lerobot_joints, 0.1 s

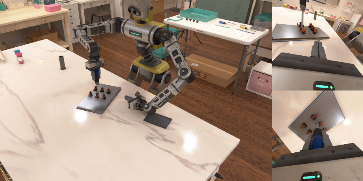R joints 89 22 -90 94 -91 88 -15, 443 -41 930, 1 2 -100, 100 -5 1, 31. L joints 51 57 -95 82 -7 64 -131, 361 150 815, -9 -99 -13, -100 9 0, 2. Torso joints 392. Base. Camera 1246 1035 1683, -62 -56 -54, -67 74 0
{"right_j1.pos": 89.2, "right_j2.pos": 21.6, "right_j3.pos": -90.4, "right_j4.pos": 93.5, "right_j5.pos": -90.7, "right_j6.pos": 88.3, "right_j7.pos": -14.9, "right_grip.pos": 28, "left_j1.pos": 50.8, "left_j2.pos": 56.9, "left_j3.pos": -95.1, "left_j4.pos": 82.3, "left_j5.pos": -6.7, "left_j6.pos": 63.6, "left_j7.pos": -130.6, "left_grip.pos": 2, "t1.pos": 391.9, "forward.pos": 0.0, "left.pos": 0.0, "turn_left.pos": 0.0}

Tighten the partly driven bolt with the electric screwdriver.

{"right_j1.pos": 88.7, "right_j2.pos": 21.5, "right_j3.pos": -90.8, "right_j4.pos": 93.4, "right_j5.pos": -91.0, "right_j6.pos": 87.9, "right_j7.pos": -15.0, "right_grip.pos": 0, "left_j1.pos": 50.9, "left_j2.pos": 56.9, "left_j3.pos": -95.1, "left_j4.pos": 82.3, "left_j5.pos": -6.7, "left_j6.pos": 63.6, "left_j7.pos": -130.5, "left_grip.pos": 0, "t1.pos": 391.8, "forward.pos": 0.0, "left.pos": -0.1, "turn_left.pos": 0.0}
